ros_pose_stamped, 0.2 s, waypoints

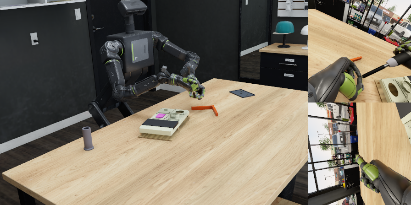R 711 -187 233, 72 60 33, 65 -44 -61, 0, tips 64 95 80, 22 32 66, 5 28 63, -11 27 62, -28 39 72. L 604 -102 73, 21 -80 -56, -91 -36 17, 0, tips 17 -38 106, 19 -51 108, 7 -44 67, -10 -41 60, -22 -41 55. Base. Camera 1712 -1724 731, -62 71 -32, 76 64 -6
right_pose: {position: {x: 0.7107, y: -0.1875, z: 0.2334}, orientation: {x: -0.578, y: 0.004, z: -0.623, w: 0.527}}
right_gripper: {position: 0.0000}
right_thumb: {thumb_x: 0.0643, thumb_y: 0.0955, thumb_z: 0.0796}
right_index: {index_x: 0.0219, index_y: 0.0315, index_z: 0.0664}
right_middle: {middle_x: 0.0050, middle_y: 0.0280, middle_z: 0.0631}
right_ring: {ring_x: -0.0114, ring_y: 0.0269, ring_z: 0.0623}
right_little: {little_x: -0.0278, little_y: 0.0394, little_z: 0.0715}
left_pose: {position: {x: 0.6038, y: -0.1019, z: 0.0726}, orientation: {x: 0.753, y: -0.461, z: 0.340, w: 0.324}}
left_gripper: {position: 0.0000}
left_thumb: {thumb_x: 0.0172, thumb_y: -0.0378, thumb_z: 0.1056}
left_index: {index_x: 0.0193, index_y: -0.0508, index_z: 0.1076}
left_middle: {middle_x: 0.0065, middle_y: -0.0439, middle_z: 0.0674}
left_ring: {ring_x: -0.0099, ring_y: -0.0413, ring_z: 0.0598}
left_little: {little_x: -0.0217, little_y: -0.0405, little_z: 0.0545}
base: {forward: 0.0000, left: 0.0000, turn_left: 0.000}

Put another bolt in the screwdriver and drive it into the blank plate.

right_pose: {position: {x: 0.7106, y: -0.1870, z: 0.2334}, orientation: {x: -0.579, y: 0.006, z: -0.622, w: 0.527}}
right_thumb: {thumb_x: 0.0640, thumb_y: 0.0956, thumb_z: 0.0795}
right_index: {index_x: 0.0215, index_y: 0.0348, index_z: 0.0616}
right_middle: {middle_x: 0.0051, middle_y: 0.0329, middle_z: 0.0576}
right_ring: {ring_x: -0.0116, ring_y: 0.0298, ring_z: 0.0573}
right_little: {little_x: -0.0279, little_y: 0.0397, little_z: 0.0699}
left_pose: {position: {x: 0.6038, y: -0.1028, z: 0.0733}, orientation: {x: 0.753, y: -0.461, z: 0.340, w: 0.324}}
left_thumb: {thumb_x: 0.0182, thumb_y: -0.0398, thumb_z: 0.1056}
left_index: {index_x: 0.0196, index_y: -0.0491, index_z: 0.1065}
left_middle: {middle_x: 0.0064, middle_y: -0.0438, middle_z: 0.0673}
left_ring: {ring_x: -0.0100, ring_y: -0.0408, ring_z: 0.0602}
left_little: {little_x: -0.0210, little_y: -0.0402, little_z: 0.0548}
